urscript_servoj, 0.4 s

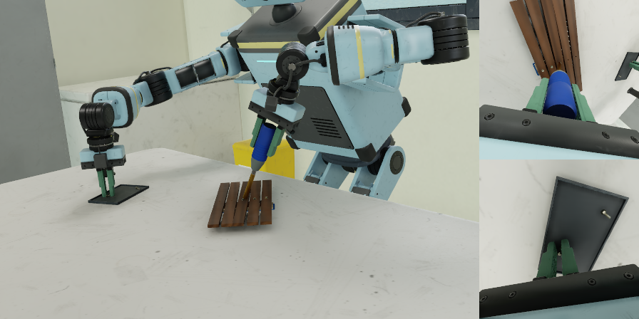R joints 107 18 -80 54 76 -86 161, 659 -172 15, 0 0 -100, -81 59 0, 10. L joints 142 69 -110 119 106 -63 66, 468 261 156, 14 -40 -91, 31 -85 42, 36. Torso joints 351. Base. Camera 1299 1245 453, -59 -77 -24, -78 63 -8
servoj([1.8697, 0.3112, -1.3992, 0.9362, 1.3303, -1.5084, 2.8165]) # right
rq_move(232) # right
servoj([2.4723, 1.2086, -1.9212, 2.0830, 1.8455, -1.0987, 1.1456]) # left
rq_move(172) # left
set_torso([0.351])
set_base([0.000, 0.000, 0.0000])

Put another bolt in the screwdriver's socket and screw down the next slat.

servoj([1.8684, 0.3108, -1.3996, 0.9355, 1.3297, -1.5068, 2.8163]) # right
rq_move(255) # right
servoj([2.4737, 1.2096, -1.9198, 2.0833, 1.8472, -1.0998, 1.1449]) # left
rq_move(255) # left
